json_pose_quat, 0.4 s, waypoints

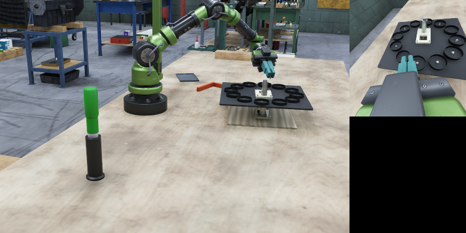R 449 212 132, 39 -81 -45, -90 -43 0, 6. Camera 563 -1418 504, -28 90 -33, 95 30 1
{"arm": {"position": [0.449, 0.212, 0.132], "rotation": [0.280, 0.719, -0.454, 0.445], "gripper": 0.006}}

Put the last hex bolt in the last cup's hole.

{"arm": {"position": [0.462, 0.199, 0.124], "rotation": [0.302, 0.695, -0.475, 0.447], "gripper": 0.000}}
